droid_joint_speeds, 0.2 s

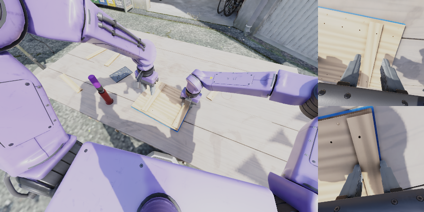R joints 112 25 57 103 85 76 65, 464 -72 783, 0 -1 -100, -30 -95 1, 37. L joints 160 -1 15 113 10 -54 15, 447 147 886, 0 -1 -100, 30 95 -1, 41. Torso joints 626. Base. Camera 115 15 1326, 49 11 -86, 22 -97 0

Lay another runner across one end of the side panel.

[-0.01, 0.01, 0.00, 0.01, -0.01, -0.02, 0.01, 0.46, 0.00, 0.00, 0.00, 0.00, 0.00, 0.00, 0.00, 0.56, 0.000, 0.000, 0.000, 0.00]
